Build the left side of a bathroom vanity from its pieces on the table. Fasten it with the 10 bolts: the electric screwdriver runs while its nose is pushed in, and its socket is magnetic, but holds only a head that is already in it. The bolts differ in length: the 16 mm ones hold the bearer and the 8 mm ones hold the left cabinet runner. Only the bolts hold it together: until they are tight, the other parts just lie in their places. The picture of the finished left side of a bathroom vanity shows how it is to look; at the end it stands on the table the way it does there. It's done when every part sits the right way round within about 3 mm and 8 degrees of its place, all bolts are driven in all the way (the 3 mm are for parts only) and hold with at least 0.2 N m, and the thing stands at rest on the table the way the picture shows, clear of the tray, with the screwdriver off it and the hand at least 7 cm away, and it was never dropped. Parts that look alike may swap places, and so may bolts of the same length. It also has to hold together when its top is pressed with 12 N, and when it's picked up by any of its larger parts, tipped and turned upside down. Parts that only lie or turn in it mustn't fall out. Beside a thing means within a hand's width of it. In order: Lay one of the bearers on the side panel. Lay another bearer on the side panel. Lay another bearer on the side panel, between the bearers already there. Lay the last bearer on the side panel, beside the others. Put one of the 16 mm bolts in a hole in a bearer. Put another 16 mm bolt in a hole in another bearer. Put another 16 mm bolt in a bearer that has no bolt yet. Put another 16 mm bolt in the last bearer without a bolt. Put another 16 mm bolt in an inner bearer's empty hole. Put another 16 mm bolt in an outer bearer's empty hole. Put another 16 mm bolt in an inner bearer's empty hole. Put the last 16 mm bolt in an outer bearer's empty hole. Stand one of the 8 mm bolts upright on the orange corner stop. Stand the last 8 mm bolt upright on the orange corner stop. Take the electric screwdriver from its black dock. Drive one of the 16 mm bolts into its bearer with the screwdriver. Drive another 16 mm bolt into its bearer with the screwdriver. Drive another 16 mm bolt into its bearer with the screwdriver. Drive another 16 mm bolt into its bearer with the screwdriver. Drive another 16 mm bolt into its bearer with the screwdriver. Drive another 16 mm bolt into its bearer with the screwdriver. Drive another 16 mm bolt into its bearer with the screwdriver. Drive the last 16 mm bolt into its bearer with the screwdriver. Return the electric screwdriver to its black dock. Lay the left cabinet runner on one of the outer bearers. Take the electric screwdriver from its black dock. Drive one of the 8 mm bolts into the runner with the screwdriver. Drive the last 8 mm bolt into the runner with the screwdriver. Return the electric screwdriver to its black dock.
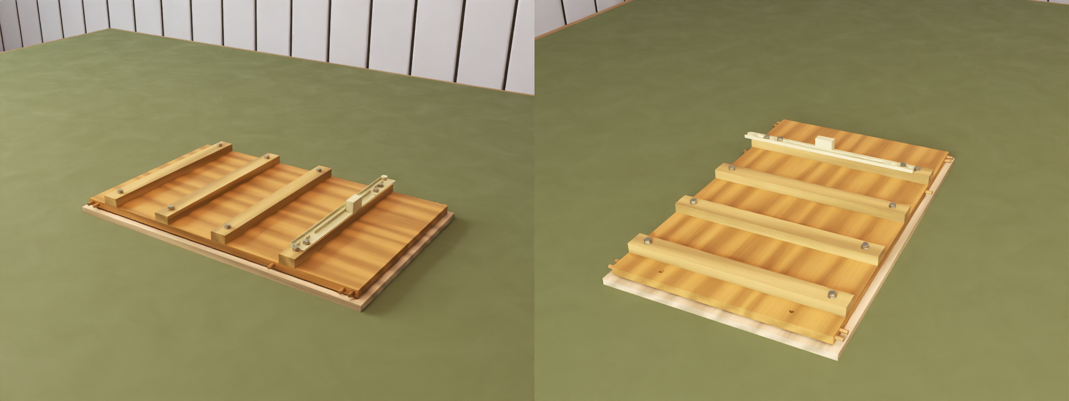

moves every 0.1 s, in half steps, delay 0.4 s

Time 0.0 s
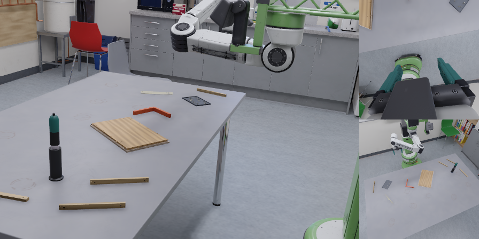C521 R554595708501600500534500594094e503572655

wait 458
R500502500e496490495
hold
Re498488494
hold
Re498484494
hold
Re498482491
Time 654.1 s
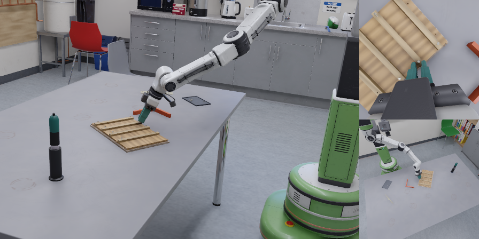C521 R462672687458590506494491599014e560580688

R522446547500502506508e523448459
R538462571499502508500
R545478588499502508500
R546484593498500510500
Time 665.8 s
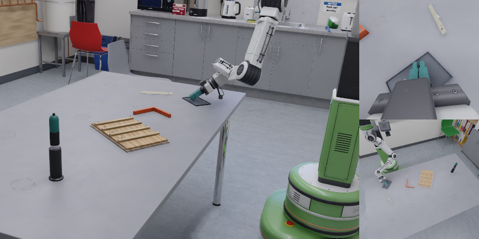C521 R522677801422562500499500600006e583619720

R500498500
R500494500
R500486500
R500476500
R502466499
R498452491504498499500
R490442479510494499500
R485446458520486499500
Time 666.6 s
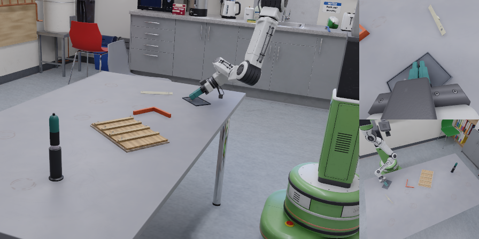C521 R522675801422562500499500600006e582618719

R483460438529478496500
R483474425533472495500
R481484421536470495500
R481488421537470494500e546476447
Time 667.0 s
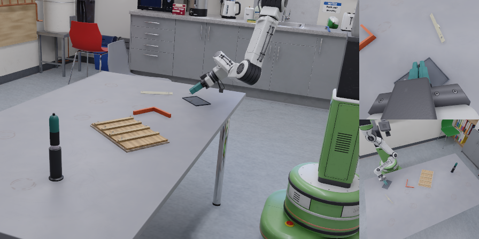C521 R521665798422563501496494600006e582615713

R481488424537470494500
R480490422534468494500
R479492421534468494500
R479492421534468494500
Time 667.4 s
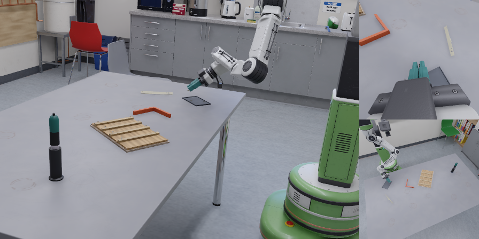C521 R517660782425566501475471592006e590610700

R477492419534468494500
R479492421534468494500
R481490421534468494500
R483492422534468494500
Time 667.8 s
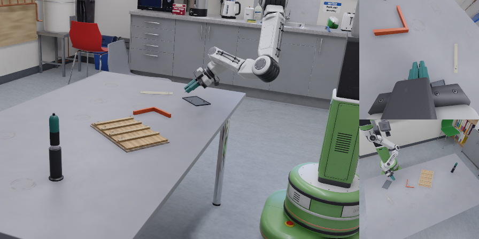C521 R513658765428569501454450573006e600605692

R480496425534466494500
R478498426534466494500
R475498426533466492500e515490493
R477498422532464494500
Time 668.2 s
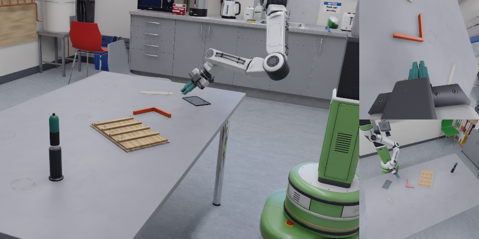C521 R508656748431572502436437545006e609601687

R480500422532464494500
R481500424532464494500e508494493
R481496424532464494500
R481496424532464494500
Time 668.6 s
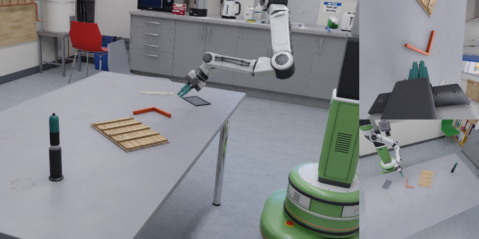C521 R503655732434575504426434511006e613599686

R481500424532464494500
R480502422530464492500
R481500421530464492500e485498498
R483502425530462492500
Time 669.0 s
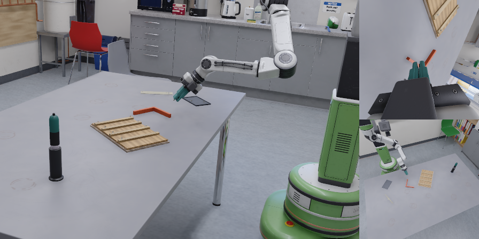C521 R499655715437577504424440475006e614598685

R481502426529462494500
R481504429527462492500e473500500
R481504426527462492500
R481506424527460492500
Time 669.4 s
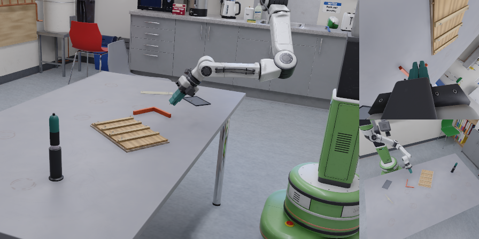C521 R495655698440580506433454442006e611599685

R481508424527460492500e462490493
R481508426526462490500
R479508431525462492500
R479518436523462493500
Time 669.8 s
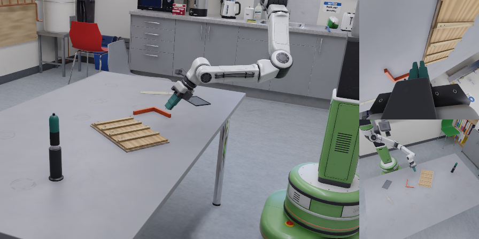C521 R490656683443582507451473417006e605599685

R480530443520466493500
R486540456515476495500
R492544470509486498500
R498540483504492499500
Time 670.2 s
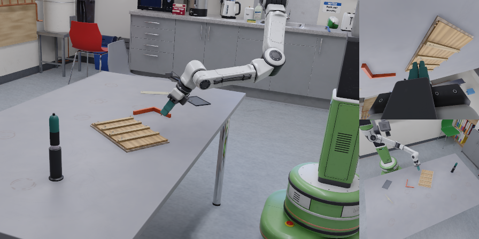C521 R485659665447585508479496402006e595596684

R500530494
R500518500
R499512498
R499506498
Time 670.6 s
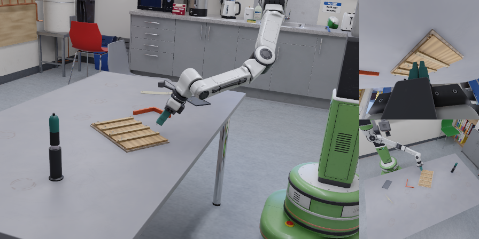C521 R483667658449585509491505401006e586596686

hold
hold
hold
hold
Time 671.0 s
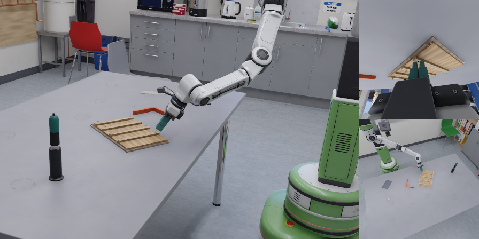C521 R483671658449585508492505400006e585597688

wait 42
R501500502497498500500
R500502503493498501500e509498495
R498504504491500502500
R500506503
R500506503
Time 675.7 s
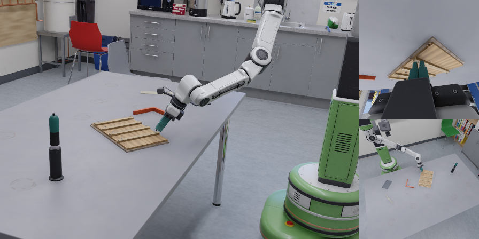C521 R483671658449586507492504400006e585597688

R500504500499500498500
R500502500
hold
R500500503
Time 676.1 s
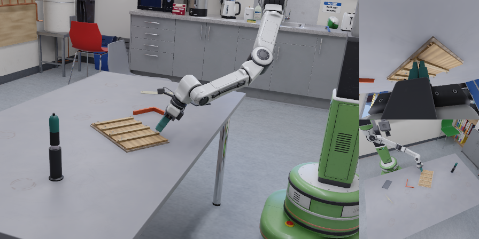C521 R483672659448585504492500400006e586597687

hold
R500500500
R500502500
hold
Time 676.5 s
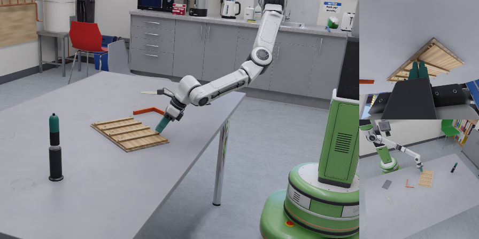C521 R483672659449586503492499400006e586597687

hold
hold
R498500501
R498502501
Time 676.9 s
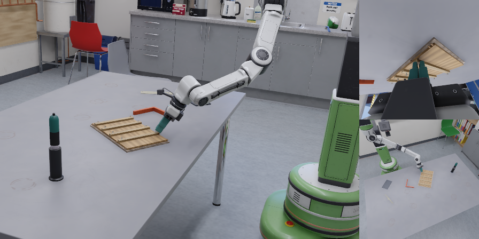C521 R483673659448586503492499400006e586597688

R500502500
R500504500
hold
hold
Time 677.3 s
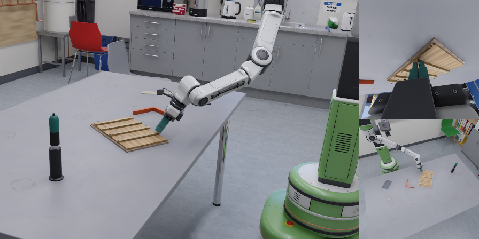C521 R483673659448586503492499400006e585597688

hold
hold
hold
hold
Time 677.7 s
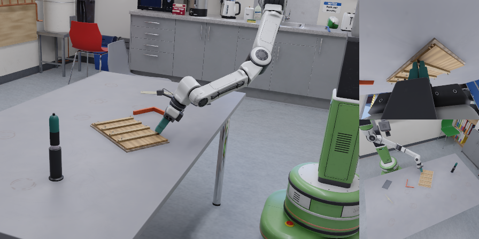C521 R483673659449586503492499400006e585597688

hold
hold
hold
hold
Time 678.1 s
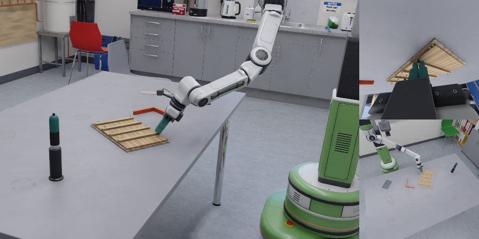C521 R483673659449586503492499400006e585597688

hold
hold
hold
hold
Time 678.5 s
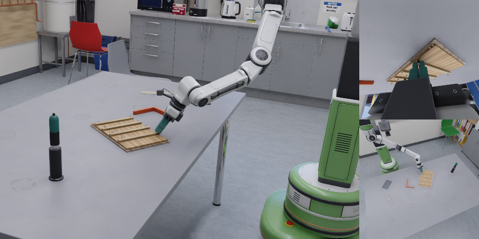C521 R483673659449586503492499400006e585597688

hold
hold
hold
hold
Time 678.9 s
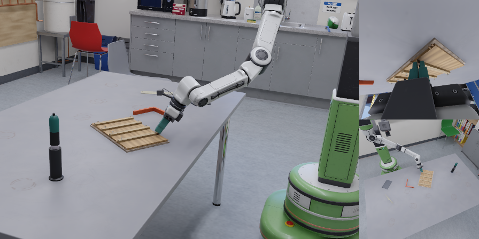C521 R483673659449586503492499400006e585597688

hold
hold
hold
hold
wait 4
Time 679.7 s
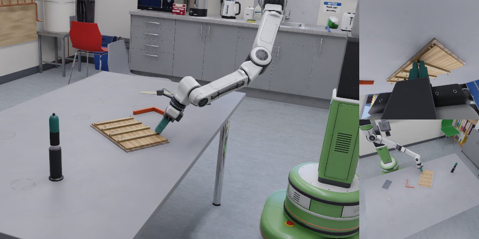C521 R483673659449586503492499400006e585597688

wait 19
R500500500500500500508
hold
hold
hold
hold
hold
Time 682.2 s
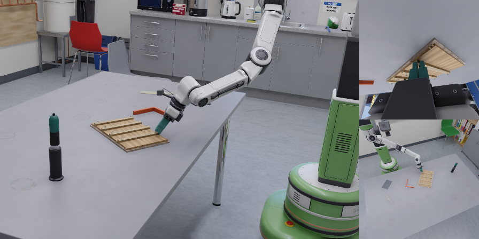C521 R483673659449586503492499400006e585597688

hold
hold
hold
hold
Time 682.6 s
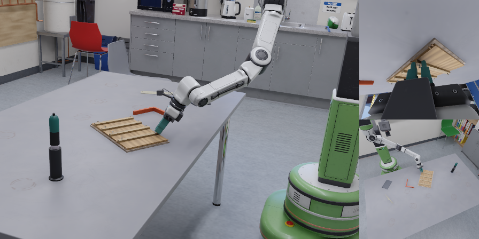C521 R483673659449586503492499400014e585597688

hold
hold
hold
hold
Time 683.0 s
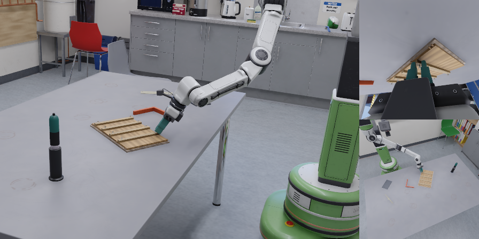C521 R483673659449586503492499400014e585597688

hold
hold
hold
hold
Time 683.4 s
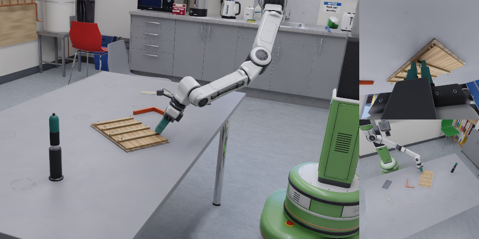C521 R483673659449586503492499400014e585597688

hold
hold
hold
hold
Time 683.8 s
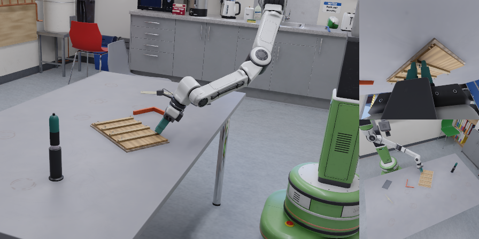C521 R483673659449586503492499400014e585597688

hold
hold
hold
hold
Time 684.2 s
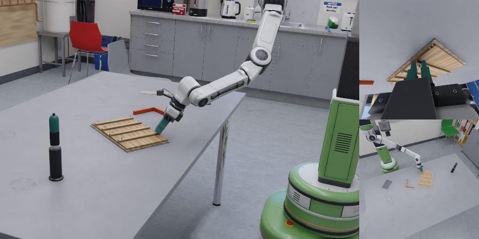C521 R483673659449586503492499400014e585597688

hold
hold
hold
hold
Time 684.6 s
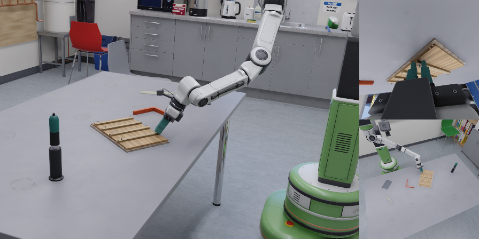C521 R483673659449586503492499400014e585597688

hold
hold
hold
hold
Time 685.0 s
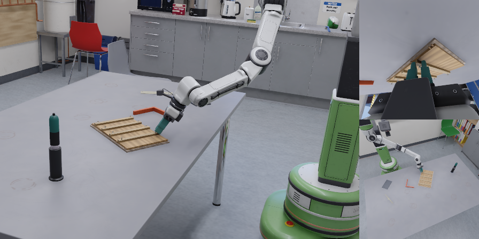C521 R483673659449586503492499400014e585597688

hold
hold
hold
hold
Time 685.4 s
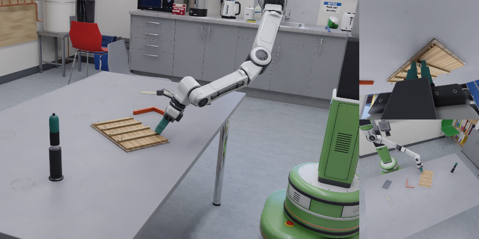C521 R483673659449586503492499400014e585597688

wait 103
R500498500
R500494500
R500490500
R501478502
R501466502500502500497
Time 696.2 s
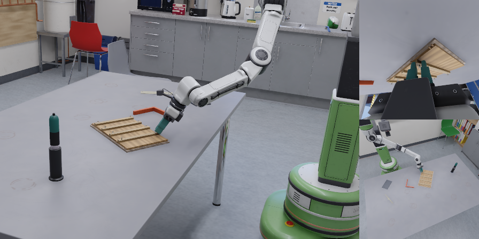C521 R483673659449586503492499400014e585597688

R502452509498508501508
R504444520493518501500
R510450536489530502500e534490484
R516468549484540503500
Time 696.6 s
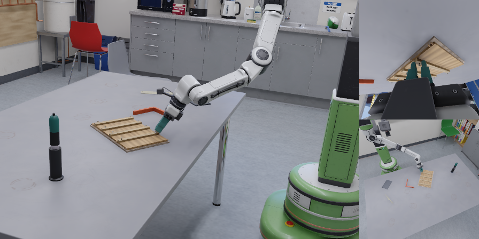C521 R483670659449586503492499400014e587596686

R520484557483546504500
R520492560481548506500
R520494560481548506500e528506499
R520496560481548506500
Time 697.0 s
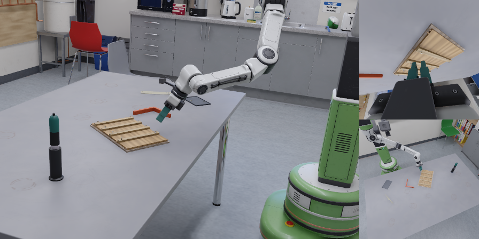C521 R484660665448585506476492403012e594595684

R517494559480548507503
R516494561481548509500
R514494562481548509500e517498498
R513494560481548509500
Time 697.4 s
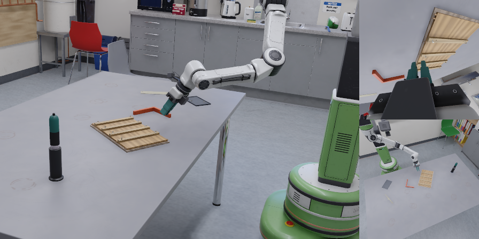C521 R489658677448584512445477419012e601597684

R511496562482546510503
R514496565481546511497
R515496566481546511500e513498497
R517494562481546511500
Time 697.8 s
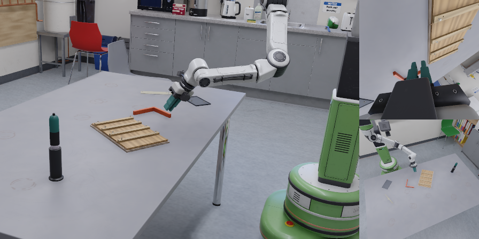C521 R492657690448583518423463448013e605597684

R516494561481546514496
R515496563482546516508
R518496566482546516500e506494495
R518496566480546517500
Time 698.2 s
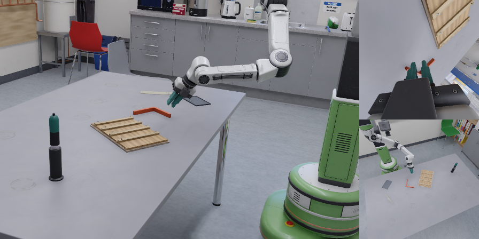C521 R495656704448582524415451482015e608597684

R518498566480546517500
R515500569480544517500
R516500571480544517500
R519500571482544519500
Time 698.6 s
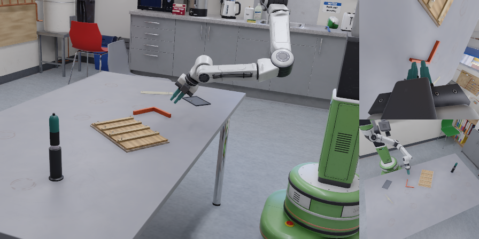C521 R499655718447580530421441519011e610596683

R519500571480544520500e489488491
R518500569481544521500
R518502569481544521503
R518504569481542521500
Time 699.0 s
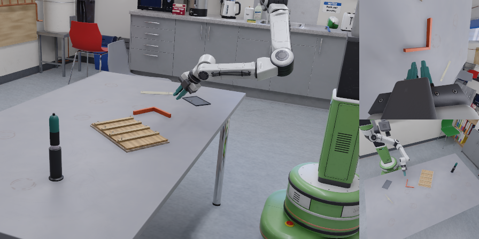C521 R502655732448578535441437551013e609596682

R519504571480542523500
R519504568481542524500
R521504569481542524503
R522504571481540524497
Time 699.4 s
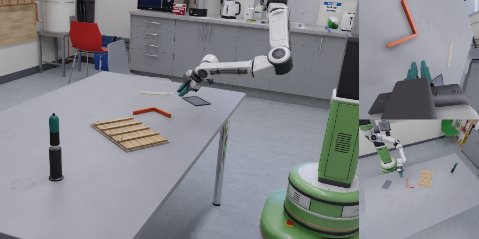C521 R506656747448575541472439575013e605594681

R525506571481540524500
R523506570483540526500
R522506568481538527508
R519504571482538529500
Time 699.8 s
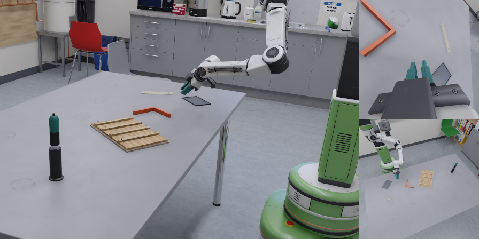C521 R511657762449572547508450586016e600594682

R522506571481538527500
R523510570481538527497
R524520564482536529500
R523532557484532527500
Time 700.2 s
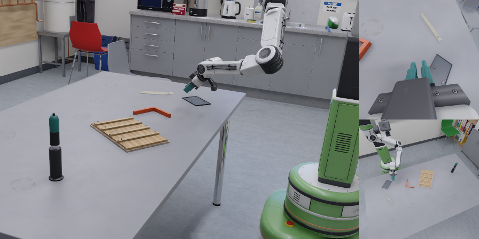C521 R516658777449568552541466585013e593595684

R514542544489524520496
R508548530492516512508
R503544516495510507500
R504536507498504504500
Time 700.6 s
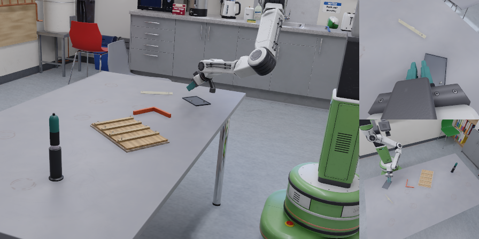C521 R520662792450565557568489573014e587599689

R504526502
R503516500
R500506500
R500502500
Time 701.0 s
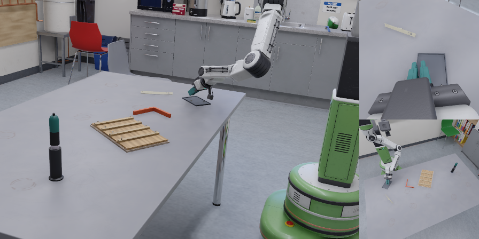C521 R522671797450564559576499565012e585602693

hold
R500500500500500500503
hold
hold
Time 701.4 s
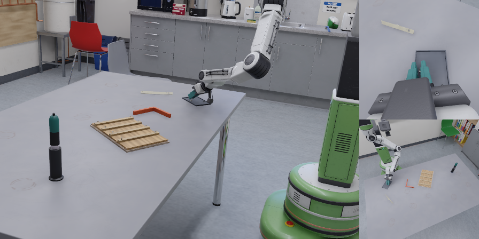C521 R522674798450563559576499565012e585603694

hold
R500498500500500500497
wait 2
R500500500500500500508
hold
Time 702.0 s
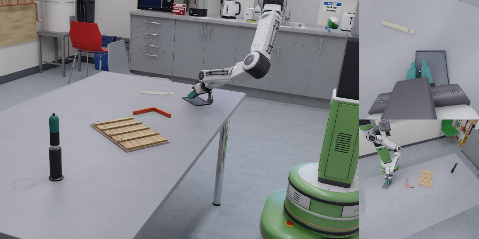C521 R522674798450563559576499565015e585603694

hold
hold
hold
hold
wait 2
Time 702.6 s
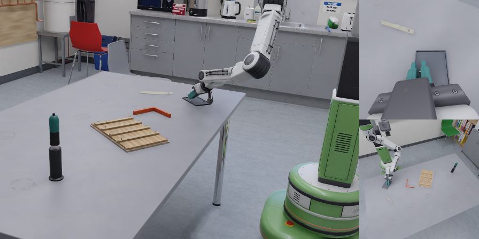C521 R522674798450563559576499565013e585603694

R500500500500500500503
hold
hold
R500498500500500500497
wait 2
R500500500500500500508
R500500500500500500508
R500500500500500500508
hold
